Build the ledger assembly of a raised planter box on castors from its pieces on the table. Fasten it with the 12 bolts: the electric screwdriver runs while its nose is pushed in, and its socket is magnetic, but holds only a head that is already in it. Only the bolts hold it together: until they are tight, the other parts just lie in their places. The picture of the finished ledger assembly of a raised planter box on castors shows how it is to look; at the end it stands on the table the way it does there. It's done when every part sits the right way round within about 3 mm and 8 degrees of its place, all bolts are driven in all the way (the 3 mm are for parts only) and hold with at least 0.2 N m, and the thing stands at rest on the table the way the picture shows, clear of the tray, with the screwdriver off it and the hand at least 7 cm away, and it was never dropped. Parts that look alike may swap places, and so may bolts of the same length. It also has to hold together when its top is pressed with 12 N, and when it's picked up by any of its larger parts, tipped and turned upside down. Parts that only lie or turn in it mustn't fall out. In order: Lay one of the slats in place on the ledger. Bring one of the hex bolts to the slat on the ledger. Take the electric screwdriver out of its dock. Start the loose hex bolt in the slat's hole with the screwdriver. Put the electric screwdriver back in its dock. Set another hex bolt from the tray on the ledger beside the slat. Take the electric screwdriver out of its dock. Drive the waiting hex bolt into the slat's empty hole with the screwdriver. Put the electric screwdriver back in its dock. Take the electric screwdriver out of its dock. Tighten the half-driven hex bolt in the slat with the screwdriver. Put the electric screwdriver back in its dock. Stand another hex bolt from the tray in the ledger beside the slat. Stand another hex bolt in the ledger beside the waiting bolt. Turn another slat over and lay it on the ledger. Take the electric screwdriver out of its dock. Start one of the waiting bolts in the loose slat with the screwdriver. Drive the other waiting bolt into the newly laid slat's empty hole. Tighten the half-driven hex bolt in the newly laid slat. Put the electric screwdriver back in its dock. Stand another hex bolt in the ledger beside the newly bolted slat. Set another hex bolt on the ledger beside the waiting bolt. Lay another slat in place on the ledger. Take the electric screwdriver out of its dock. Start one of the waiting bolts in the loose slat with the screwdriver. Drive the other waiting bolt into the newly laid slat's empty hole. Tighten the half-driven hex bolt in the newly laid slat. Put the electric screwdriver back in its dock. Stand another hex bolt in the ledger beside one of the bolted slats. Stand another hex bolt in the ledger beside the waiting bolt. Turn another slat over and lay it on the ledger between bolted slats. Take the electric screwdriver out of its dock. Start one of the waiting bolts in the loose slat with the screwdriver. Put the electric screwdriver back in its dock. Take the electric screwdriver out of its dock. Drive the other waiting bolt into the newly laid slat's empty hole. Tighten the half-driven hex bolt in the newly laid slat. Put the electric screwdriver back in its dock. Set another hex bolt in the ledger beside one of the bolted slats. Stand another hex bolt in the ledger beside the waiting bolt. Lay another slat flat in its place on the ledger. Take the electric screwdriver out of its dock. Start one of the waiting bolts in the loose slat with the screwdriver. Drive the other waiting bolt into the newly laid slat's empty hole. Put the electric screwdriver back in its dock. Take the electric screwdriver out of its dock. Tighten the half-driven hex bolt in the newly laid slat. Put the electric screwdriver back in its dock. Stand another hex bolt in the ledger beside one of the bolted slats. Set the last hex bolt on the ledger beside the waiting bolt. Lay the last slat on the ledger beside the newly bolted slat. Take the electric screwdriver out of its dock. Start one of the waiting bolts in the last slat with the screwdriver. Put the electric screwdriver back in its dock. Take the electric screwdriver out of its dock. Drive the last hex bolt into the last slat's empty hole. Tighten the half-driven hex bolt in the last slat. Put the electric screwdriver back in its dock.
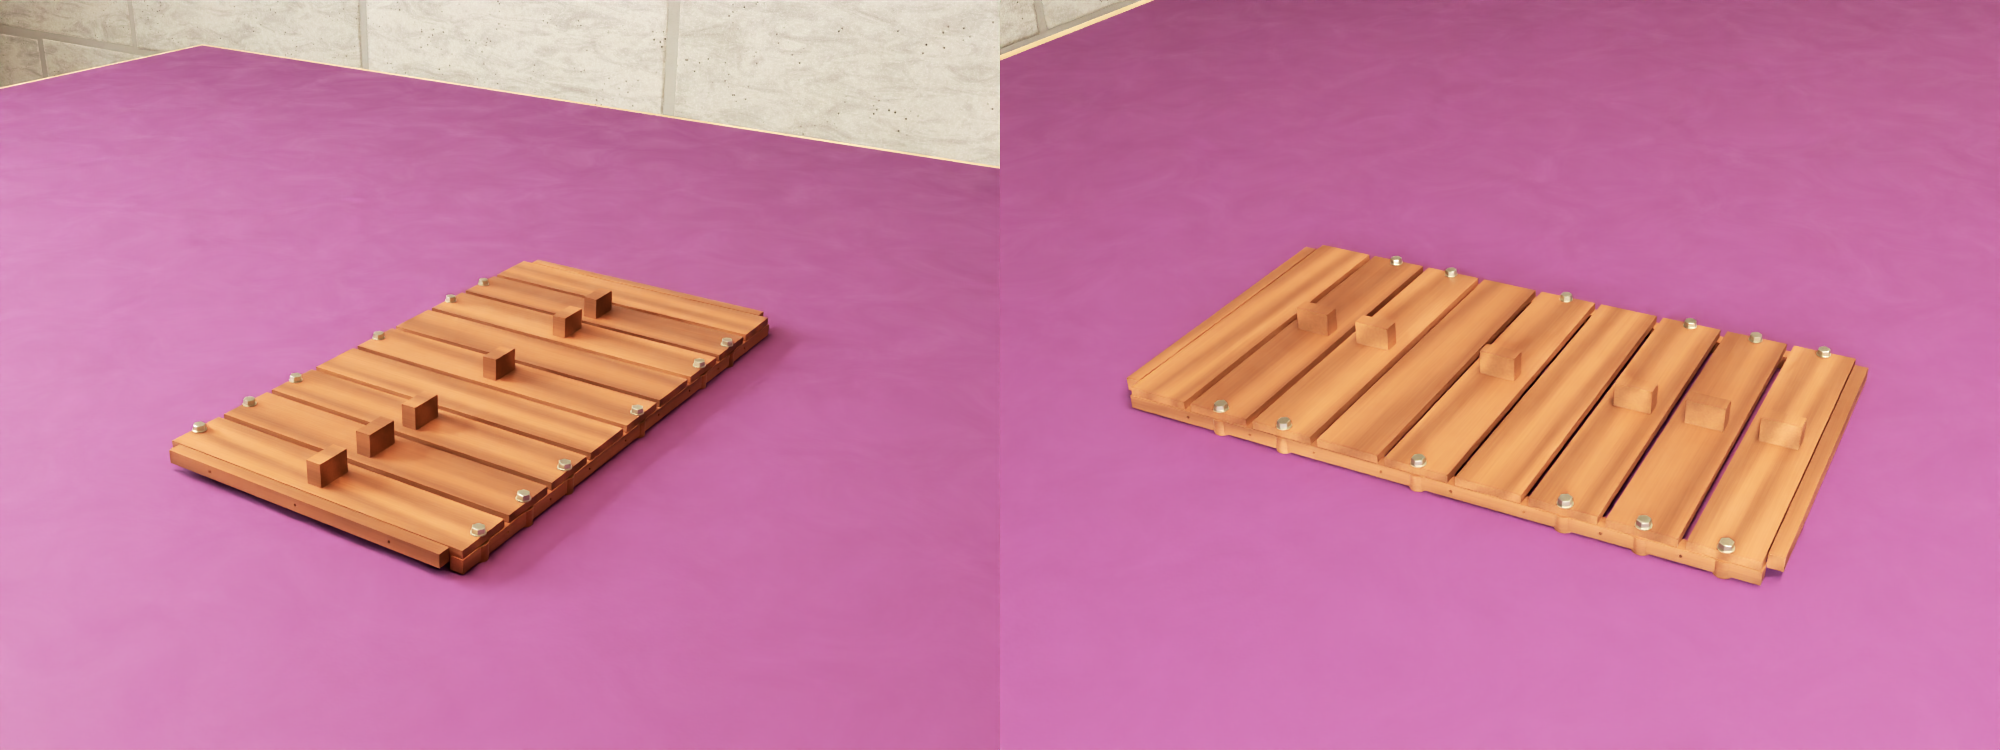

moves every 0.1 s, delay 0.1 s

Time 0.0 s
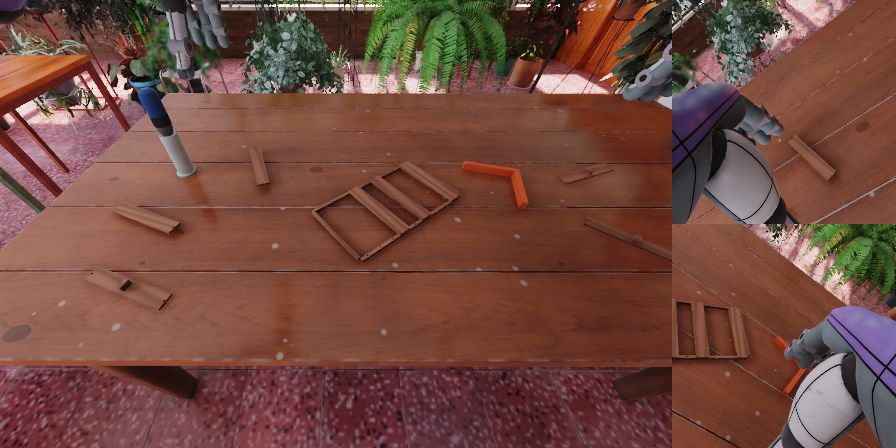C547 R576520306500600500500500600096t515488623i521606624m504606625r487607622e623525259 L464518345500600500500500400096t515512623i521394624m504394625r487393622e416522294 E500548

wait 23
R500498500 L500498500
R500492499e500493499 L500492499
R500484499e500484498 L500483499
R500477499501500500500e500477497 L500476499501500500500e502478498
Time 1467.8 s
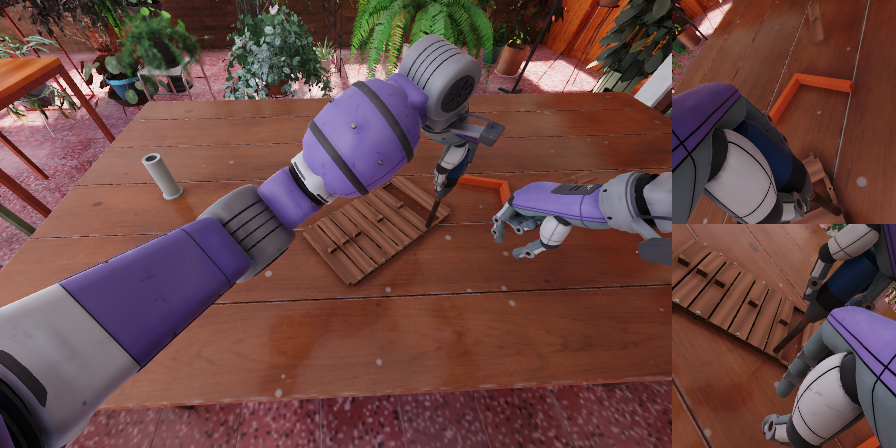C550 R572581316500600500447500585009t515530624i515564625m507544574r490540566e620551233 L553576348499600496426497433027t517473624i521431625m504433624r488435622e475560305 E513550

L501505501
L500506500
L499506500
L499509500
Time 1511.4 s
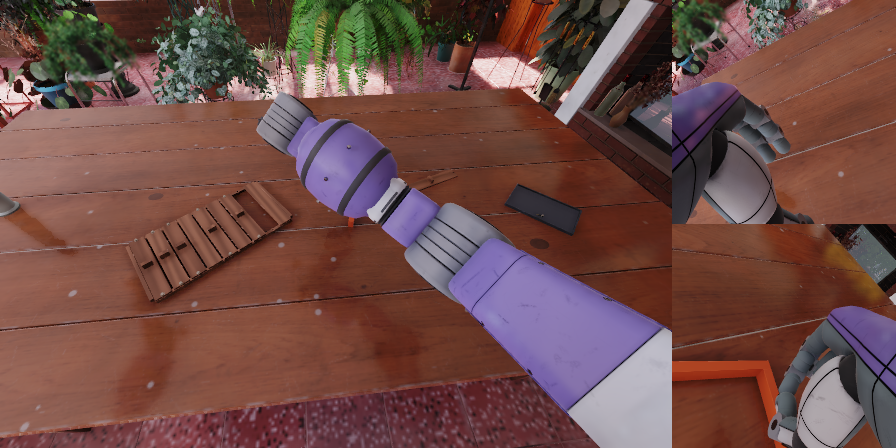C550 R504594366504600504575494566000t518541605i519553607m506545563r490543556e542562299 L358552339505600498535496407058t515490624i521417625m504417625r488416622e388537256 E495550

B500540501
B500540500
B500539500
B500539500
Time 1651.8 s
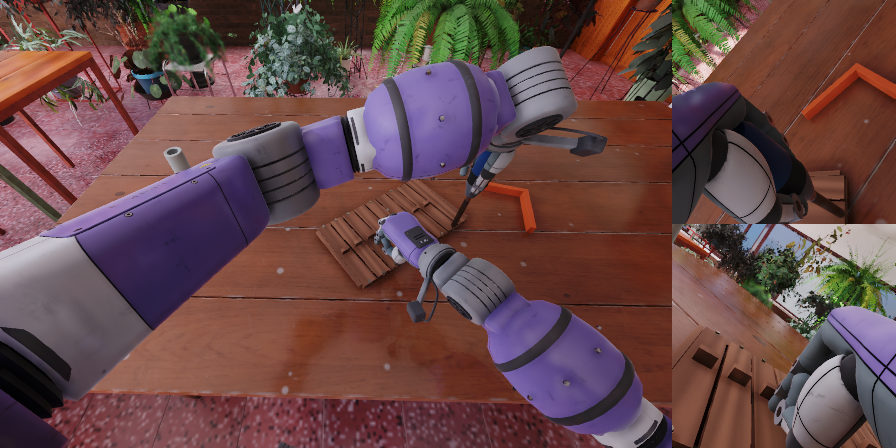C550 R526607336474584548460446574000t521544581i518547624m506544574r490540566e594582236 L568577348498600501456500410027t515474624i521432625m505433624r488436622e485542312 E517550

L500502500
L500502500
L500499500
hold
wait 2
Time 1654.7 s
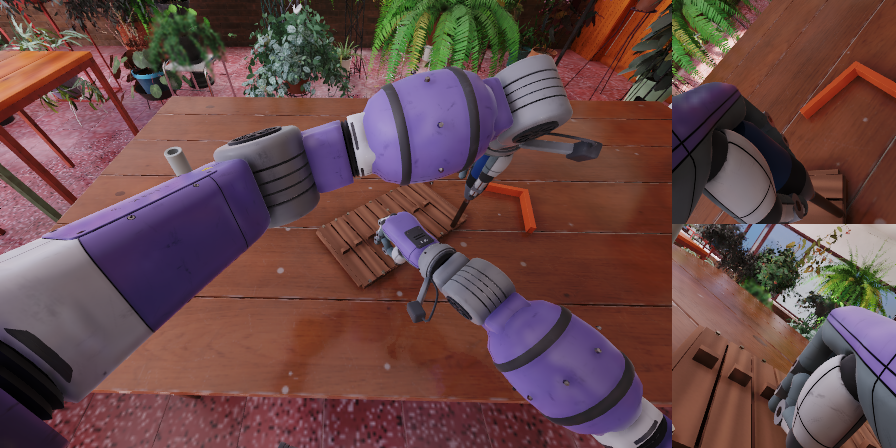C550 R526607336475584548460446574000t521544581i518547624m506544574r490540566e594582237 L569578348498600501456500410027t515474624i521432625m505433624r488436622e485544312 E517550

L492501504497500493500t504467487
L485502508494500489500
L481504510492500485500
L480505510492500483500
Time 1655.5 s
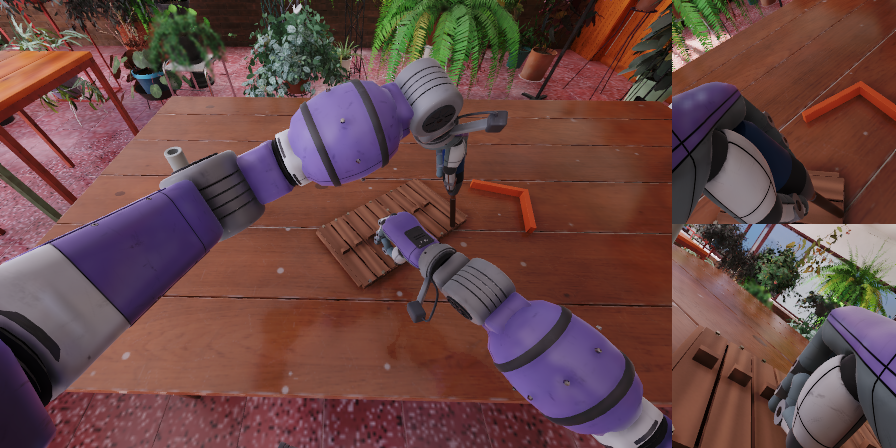C550 R526607336474584548460446574000t521544581i518547624m506544574r490540566e594582237 L558579353530594485456500410027t516474624i521432625m505433624r488436622e464555313 E517550

L493502503497500493500
L500496500500500499500
L508489496503500506500
L513484494505500511500e520479508
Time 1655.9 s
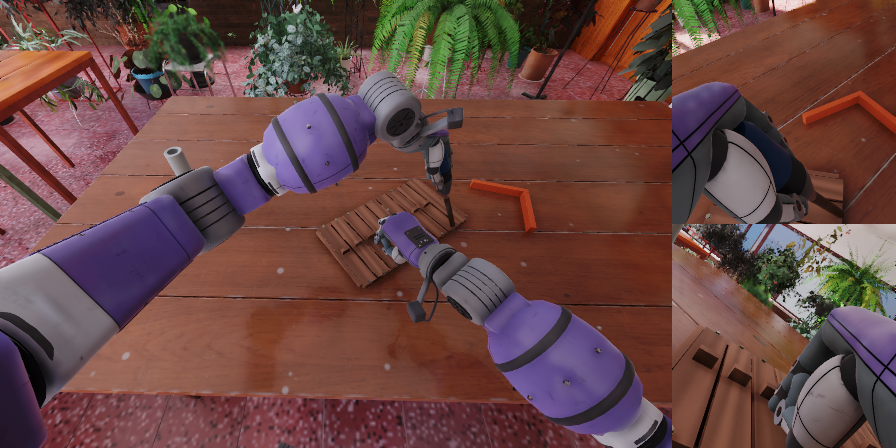C550 R526607336474584548460446574000t521544581i518547624m506544574r490540566e594582236 L555580355540589481456500410027t516474624i521432625m505433624r488436622e458558312 E517550

L517480494507500514500
L518482495508500516500
L520486492509500517500
L520493490509500516500
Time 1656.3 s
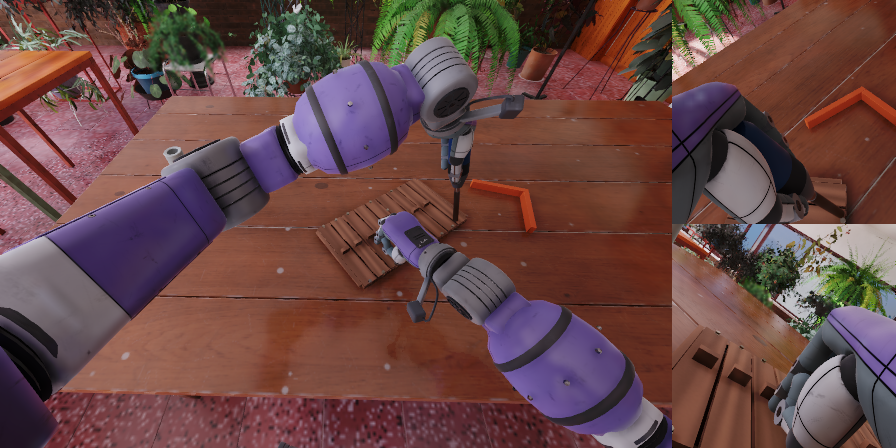C550 R526607336475584548460446574000t521544581i518547624m506544574r490540566e594582236 L561574353522597489456500410027t516474624i521432625m505433624r488436622e470548315 E517550

L519496490508500515500
L515499493506500512500
hold
L502499499501500502500
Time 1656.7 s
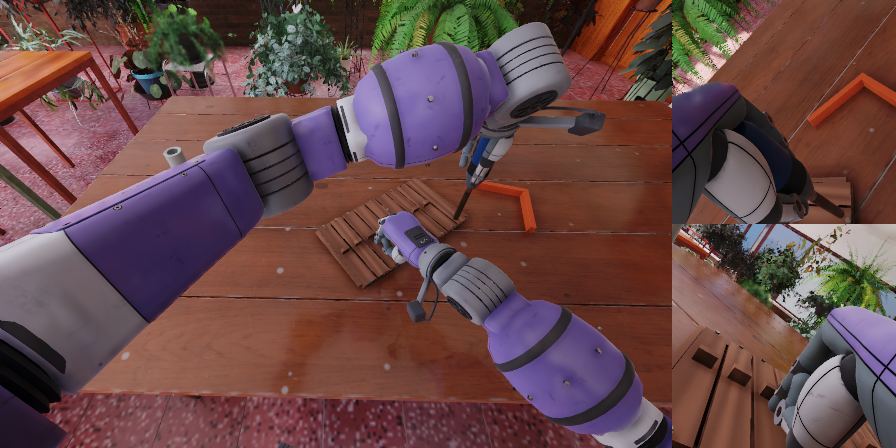C550 R526607336475584548460446574000t521544581i518547624m506544574r490540566e594582237 L568572350500600500456500410027t516474624i521432625m505433624r488436622e484541313 E517550

hold
hold
hold
hold
L499496500
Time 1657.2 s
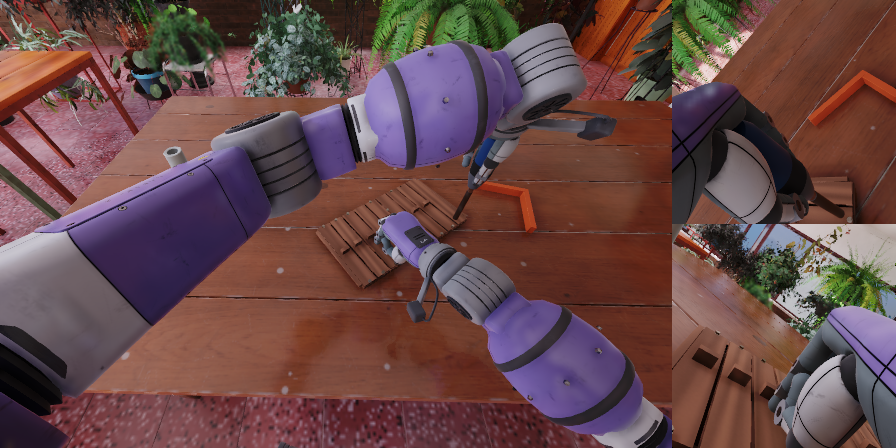C550 R526607336474584548460446574000t521544581i518547624m506544574r490540566e594582236 L568572350498600501456500410027t516474624i521432625m505433624r488436622e485540312 E517550

L498486500
L493476501
L479474504500499500500
L464475508500497500500e470491512
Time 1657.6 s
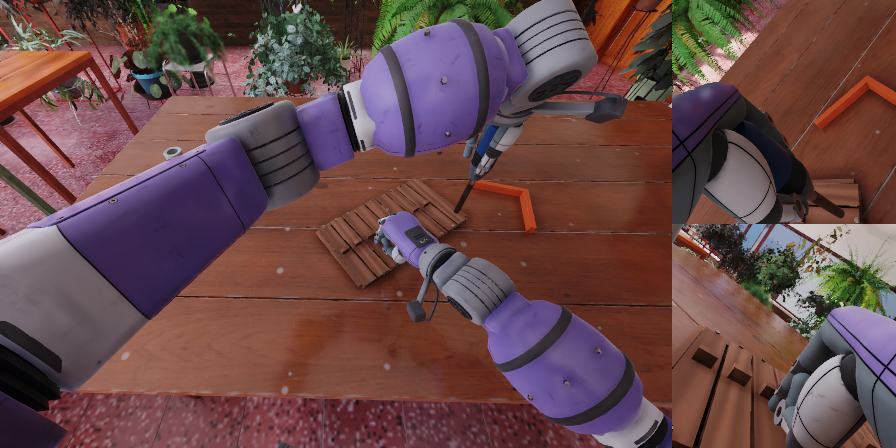C550 R526607336474584548460446574000t521544581i518547624m506544574r490540566e594582236 L567567350499600501456500410027t516474624i521432625m505433624r488436622e485538313 E517550

L457476510500496500500
L456476510500496500500
L455477510499497500500
L453478510499497500500
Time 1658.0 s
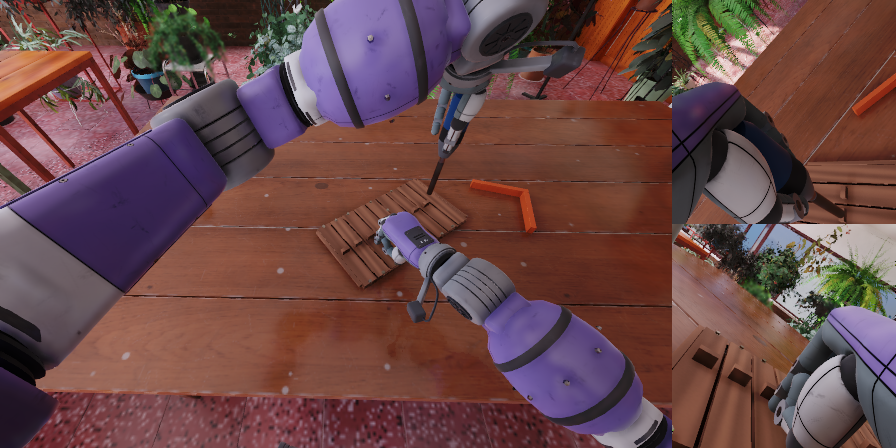C550 R526607336474584548460446574000t521544581i518547624m506544574r490540566e594582236 L549556354499600502461501408027t516474624i521432625m505433624r488436622e471535318 E517550

L452484511500496500500e461495505
L453491511500496501500
L452496510499496501500
L451498510499496500500
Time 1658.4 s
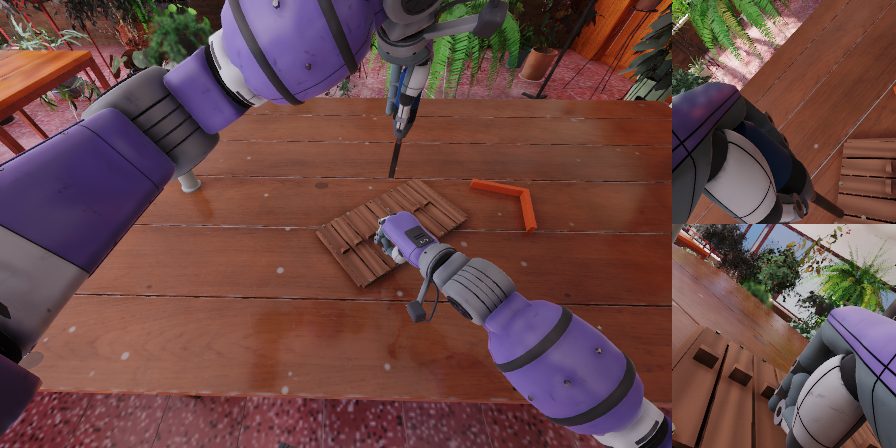C550 R526607336474584548460446574000t521544581i518547624m506544574r490540566e594582236 L528550358499600501466501406027t516474624i521432625m505433624r488436622e455534320 E517550

L451499510500496500500
L450498511500497500500i499521493e460500492
L449499512500497500500t503467487
L451498512500496500500
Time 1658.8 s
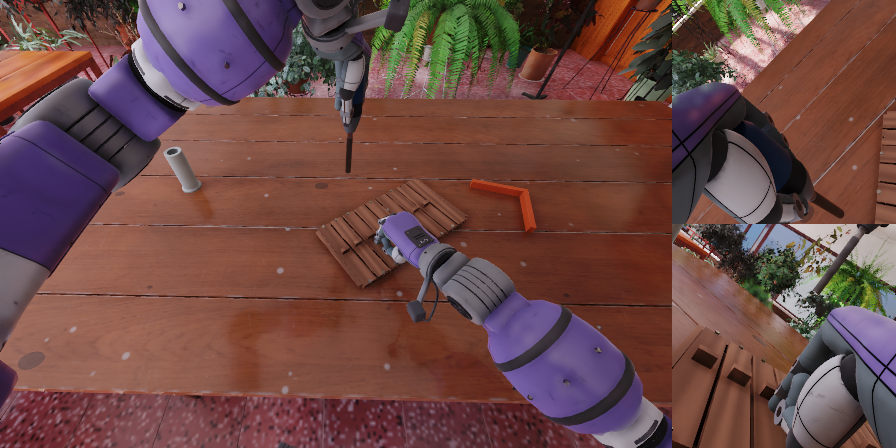C550 R526607336474584548460446574000t521544581i518547624m506544574r490540566e594582236 L509551362499600501470501405027t516474624i521432625m505433624r488436622e437536317 E517550

L450499512499496501500
L450497512499496500500
L449499512500496500500
L449499511500496500500e466496483
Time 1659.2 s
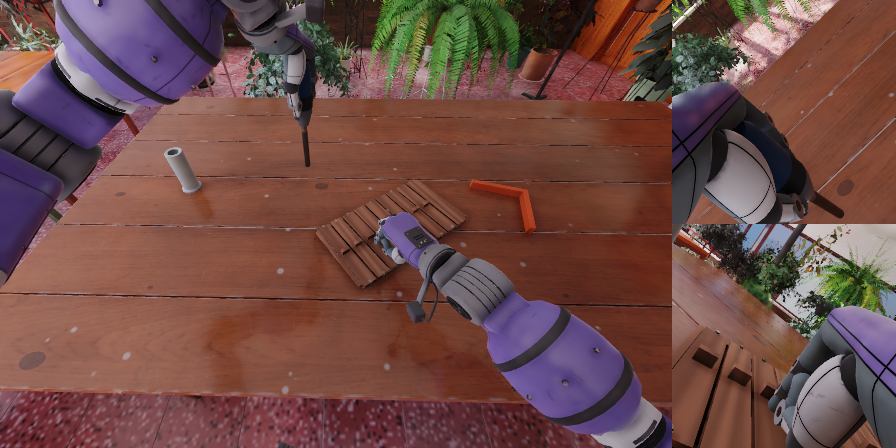C550 R526608336474584548460446574000t521544581i518547624m506544574r490540566e594582236 L485551368500600501476500403027t516474624i521432625m505433624r488436622e422537312 E517550

L450499510500496500500
L450499510500496500500
L451499511500496500500
L452499511500496500500
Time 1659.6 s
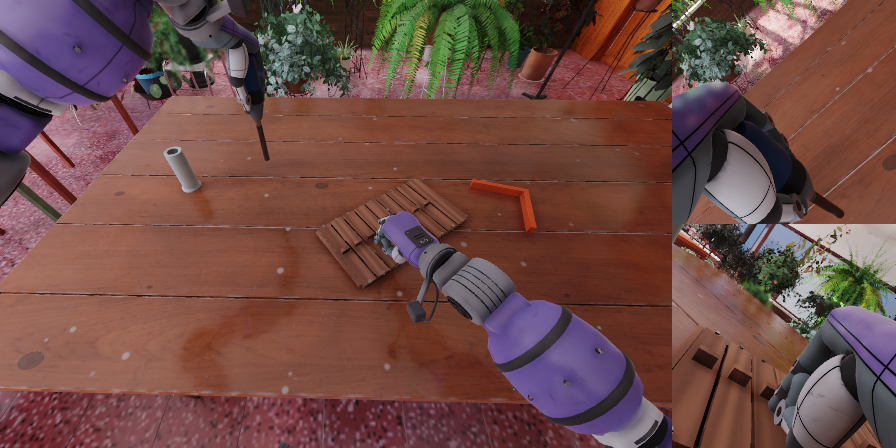C550 R526607336474584548460446574000t521544581i518547624m506544574r490540566e594582236 L463550372500600501482501402027t516474624i521432625m505433624r488436622e409535304 E517550

L451499511500496500500t504467487
L450500511500496500500
L451498511500496500500
L450497512500496501500e487492488
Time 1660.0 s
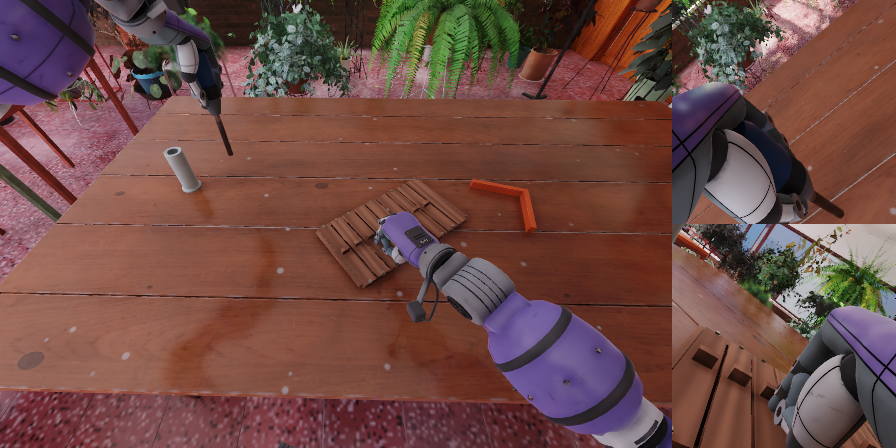C550 R526607336474584548460446574000t521544581i518547624m506544574r490540566e594582236 L442551377500600500488500401027t516474624i521432625m505433624r488436622e401533298 E517550

L451495511501496501500
L451494510501496500500
L453493508500497500500
L457494507500497500500
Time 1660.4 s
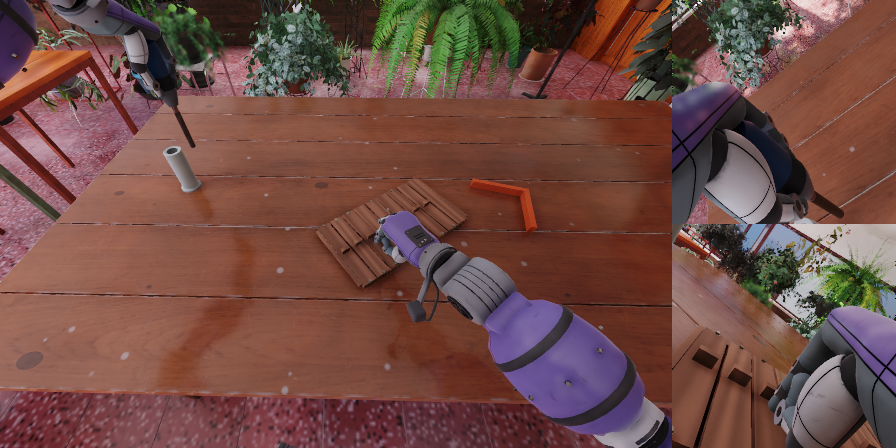C550 R526607336474584548460446574000t521544581i518547624m506544574r490540566e594582236 L421548382500600500493500400027t516474624i521432625m505433624r488436622e396530293 E517550

L466494506501497500500
L477496505
L490498502500499501500
hold
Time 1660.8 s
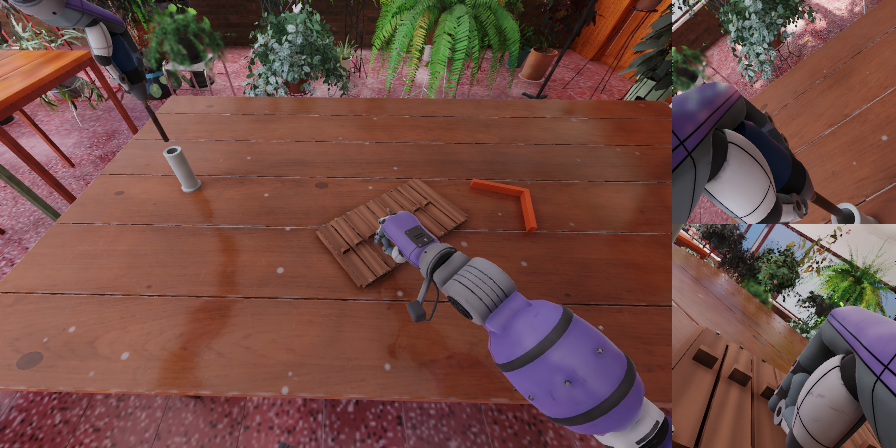C550 R526607336475584548460446574000t521544581i518547624m506544574r490540566e594582236 L407547384500600501496501400026t516474624i521432625m505433624r488436622e396529293 E517550

hold
hold
hold
L500500500
L500502500
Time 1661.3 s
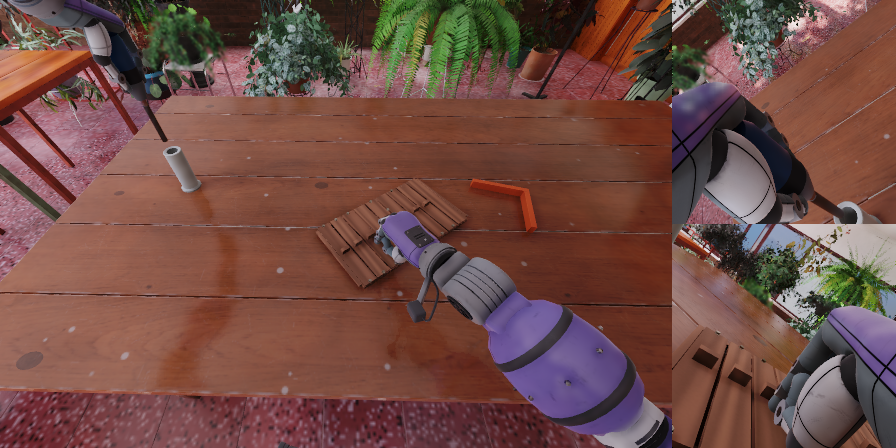C550 R526607336475584548460446574000t521544581i518547624m506544574r490540566e594582236 L408547384499600501497501400026t516474624i521432625m505433624r488436622e396529293 E517550

L500503500
L501504501
L501504501
L501505501
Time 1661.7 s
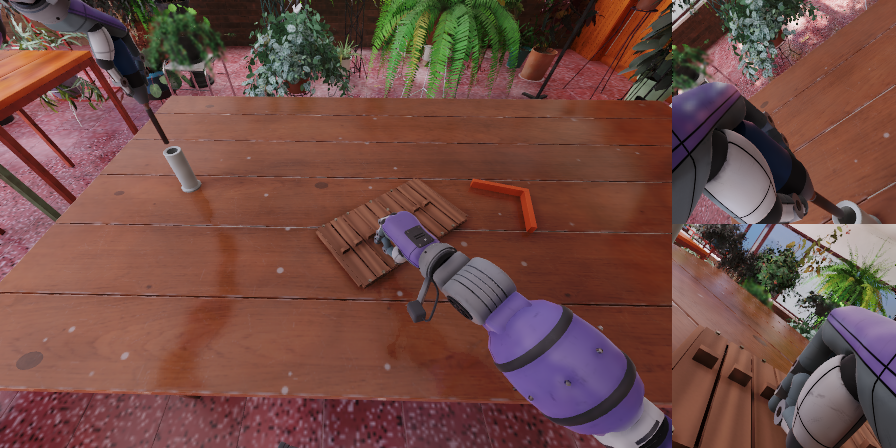C550 R526607336474584548460446574000t521544581i518547624m506544574r490540566e594582236 L408549384499600501497501400026t516474624i521432625m505433624r488436622e395529292 E517550

L500504500
L500504500
L501504500500500499500
L501505500
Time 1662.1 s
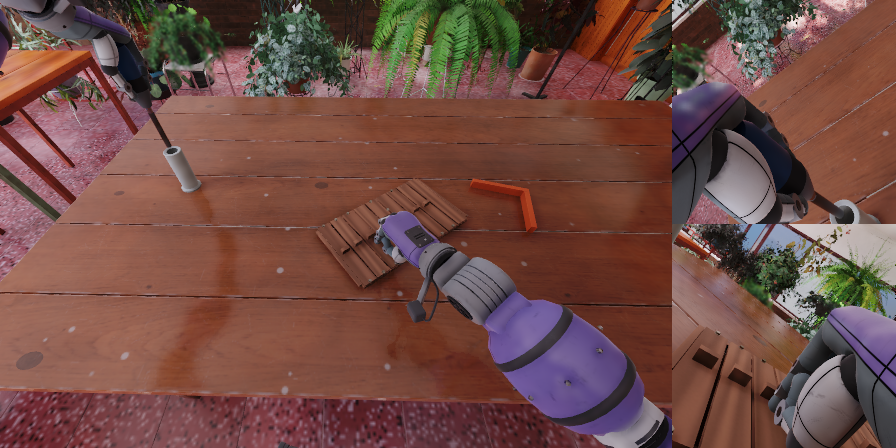C550 R526607336474584548460446574000t521544581i518547624m506544574r490540566e594582236 L408551385499600501497501400026t516474624i521432625m505433624r488436622e395530292 E517550

L500504500
L500504500
L500504500
L500505500
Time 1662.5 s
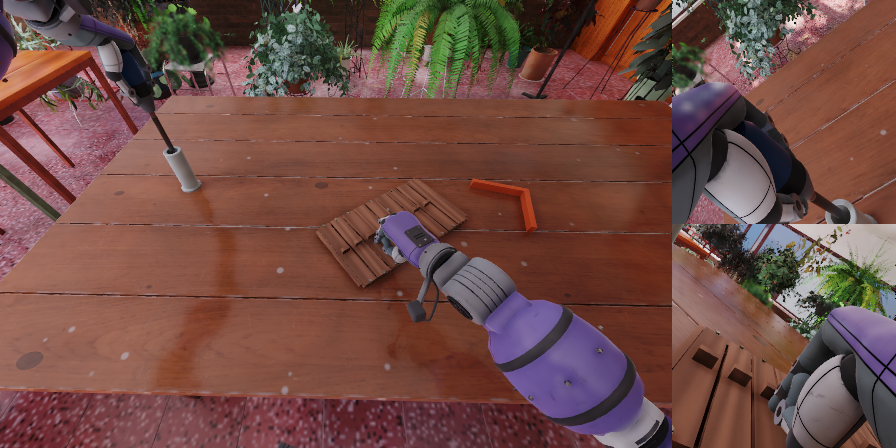C550 R526607336474584548460446574000t521544581i518547624m506544574r490540566e594582236 L408554385500600501497501400026t516474624i521432625m505433624r488436622e395531292 E517550

L500504500
L500504500
L500503499
hold
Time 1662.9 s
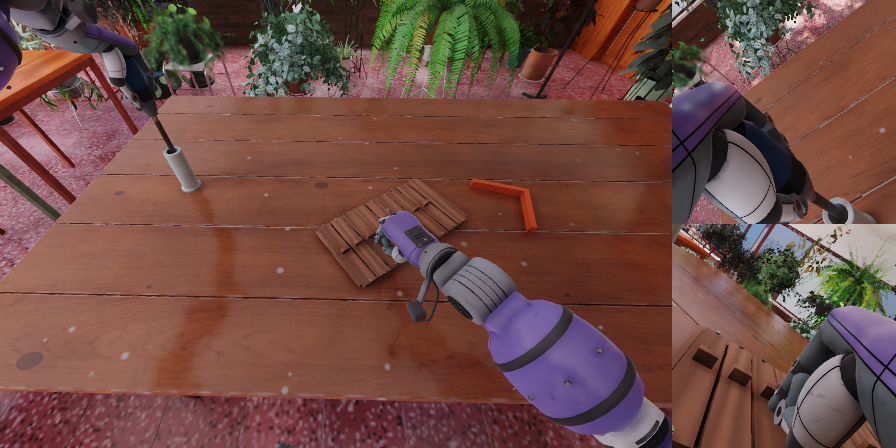C550 R526607336474584548460446574000t521544581i518547624m506544574r490540566e594582236 L408556385500600501497501400026t516474624i521432625m505433624r488436622e395531291 E517550

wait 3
L500500500
L500506500
L500514500
L500519499
